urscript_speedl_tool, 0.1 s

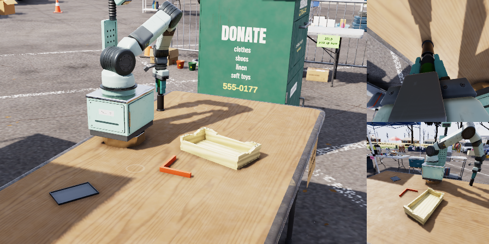R -115 656 2345, 0 100 0, 58 0 -81, 33. Camera 770, 1 34 94, 100 -2 0

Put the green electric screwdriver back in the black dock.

speedl(in_tool([0.000, 0.000, 0.000, 0.00, 0.00, 0.00]), a=5)
rq_move(255)
